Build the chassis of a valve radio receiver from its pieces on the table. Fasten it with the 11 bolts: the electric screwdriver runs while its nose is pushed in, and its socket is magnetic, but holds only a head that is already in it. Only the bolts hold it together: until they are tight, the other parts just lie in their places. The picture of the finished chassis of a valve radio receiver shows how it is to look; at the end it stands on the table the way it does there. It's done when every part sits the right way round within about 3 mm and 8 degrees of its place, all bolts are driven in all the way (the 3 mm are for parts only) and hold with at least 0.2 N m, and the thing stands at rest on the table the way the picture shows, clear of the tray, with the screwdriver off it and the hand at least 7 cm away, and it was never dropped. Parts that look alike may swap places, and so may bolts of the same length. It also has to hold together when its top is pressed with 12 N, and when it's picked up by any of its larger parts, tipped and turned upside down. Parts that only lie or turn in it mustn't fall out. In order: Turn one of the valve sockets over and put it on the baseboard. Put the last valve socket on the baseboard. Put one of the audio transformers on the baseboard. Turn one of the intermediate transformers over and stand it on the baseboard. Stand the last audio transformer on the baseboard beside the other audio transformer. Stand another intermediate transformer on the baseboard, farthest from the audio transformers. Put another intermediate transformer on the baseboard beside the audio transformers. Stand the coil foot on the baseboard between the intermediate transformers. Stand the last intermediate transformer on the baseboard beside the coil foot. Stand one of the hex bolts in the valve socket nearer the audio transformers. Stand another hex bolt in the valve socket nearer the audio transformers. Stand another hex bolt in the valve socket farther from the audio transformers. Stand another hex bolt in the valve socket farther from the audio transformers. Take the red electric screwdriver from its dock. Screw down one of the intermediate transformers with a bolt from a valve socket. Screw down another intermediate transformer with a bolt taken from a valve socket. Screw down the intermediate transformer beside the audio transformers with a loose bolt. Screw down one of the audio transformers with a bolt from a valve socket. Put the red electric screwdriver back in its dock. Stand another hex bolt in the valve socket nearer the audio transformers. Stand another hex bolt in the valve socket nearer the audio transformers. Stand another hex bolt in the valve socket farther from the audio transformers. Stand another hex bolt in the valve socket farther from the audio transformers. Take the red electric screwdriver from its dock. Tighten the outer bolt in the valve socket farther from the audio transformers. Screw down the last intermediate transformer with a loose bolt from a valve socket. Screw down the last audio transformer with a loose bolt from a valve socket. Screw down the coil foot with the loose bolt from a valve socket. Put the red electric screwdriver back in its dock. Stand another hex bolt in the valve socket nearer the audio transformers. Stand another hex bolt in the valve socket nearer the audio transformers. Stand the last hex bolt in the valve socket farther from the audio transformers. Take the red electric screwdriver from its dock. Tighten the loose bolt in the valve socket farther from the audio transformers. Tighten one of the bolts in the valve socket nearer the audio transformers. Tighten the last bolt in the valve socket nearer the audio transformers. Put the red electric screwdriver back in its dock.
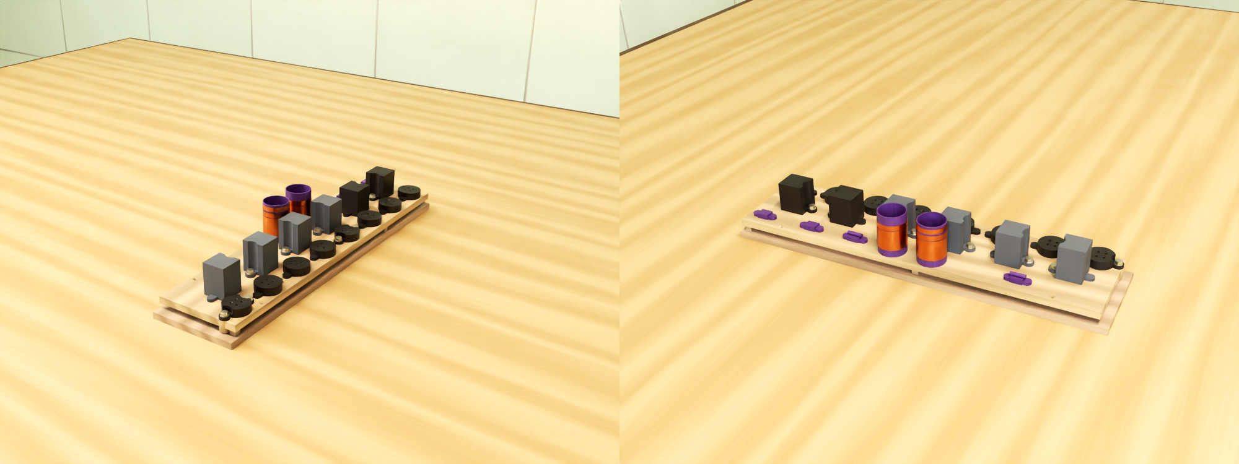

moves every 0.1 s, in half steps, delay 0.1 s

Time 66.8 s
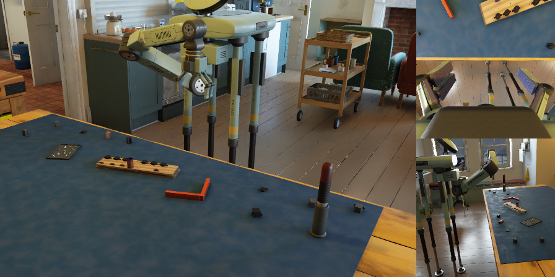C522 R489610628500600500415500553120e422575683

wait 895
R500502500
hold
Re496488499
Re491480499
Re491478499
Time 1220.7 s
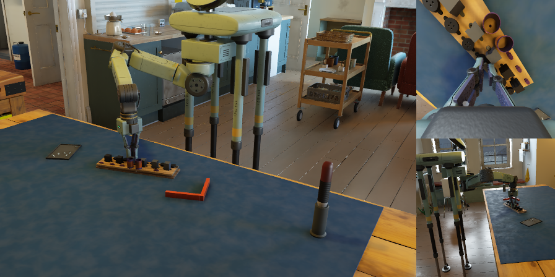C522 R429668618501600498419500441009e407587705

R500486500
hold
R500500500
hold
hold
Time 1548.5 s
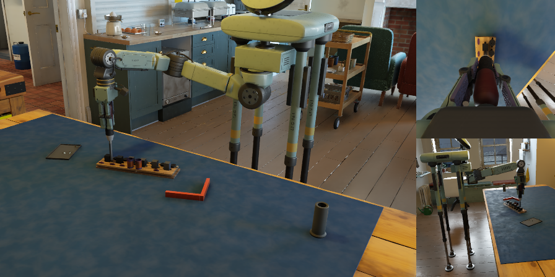C522 R410635616501600501523499597030e467592682

hold
hold
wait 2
R501500502
R501504502
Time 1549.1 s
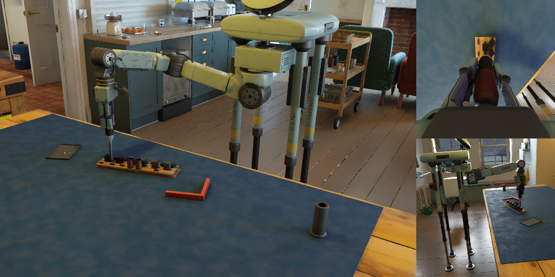C522 R410635616501600501523499597030e467592682

R500510500
R500514500
R500514500
hold
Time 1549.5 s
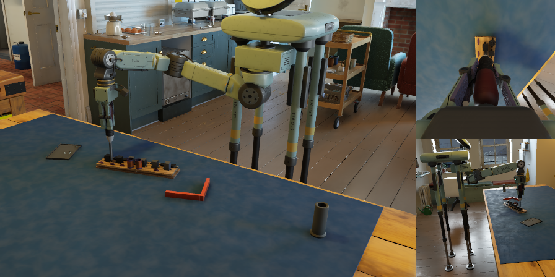C522 R410636616501600501522499597030e467592682

R498510499
hold
hold
R500510500
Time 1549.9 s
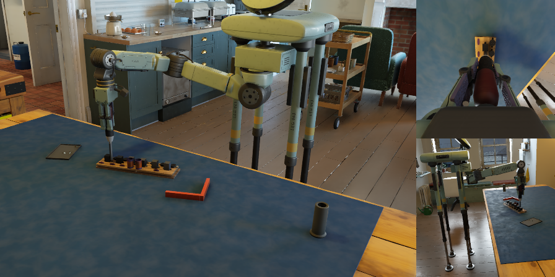C522 R410636616501600501523499597030e467592681

R500512500
hold
hold
R500512500
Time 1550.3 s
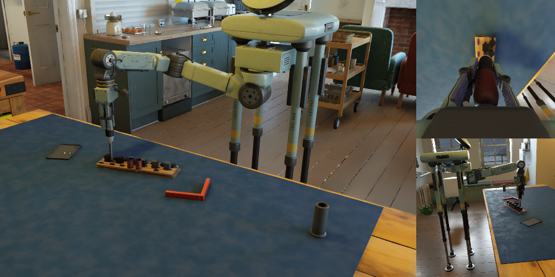C522 R410636616501600501522499597030e467592682

hold
hold
hold
R499512498
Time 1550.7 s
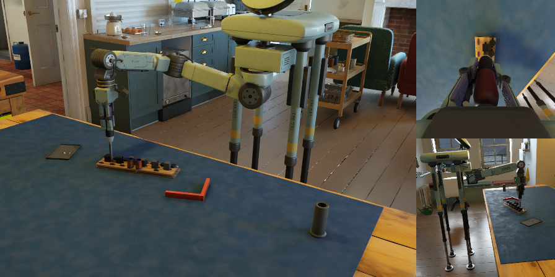C522 R410636616501600501522499597030e467592682

hold
R500512500
R500512500
hold
